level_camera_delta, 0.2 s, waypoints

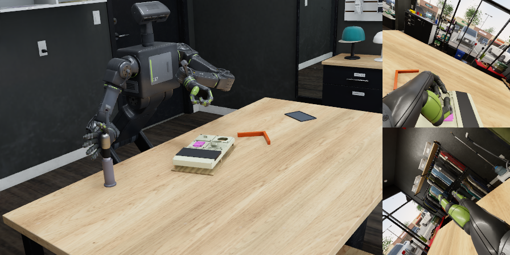R -307 531 1485, 69 -11 -71, -72 -10 -68, 48, tips 69 88 86, 34 146 93, 6 156 99, -22 146 96, -48 122 85. L 10 527 1843, -16 52 -84, -99 -4 16, 2, tips 18 -35 106, 18 -59 108, 6 -44 74, -10 -40 66, -21 -39 60. Base. Camera 731, -2 32 95, 100 6 0

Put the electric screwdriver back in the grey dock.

R500500500500500499501t500500499i500500500m500501498r499502497l499502497 L500500500500500500501t500500500i500500500m500500500r500500500l500500500 B500500500
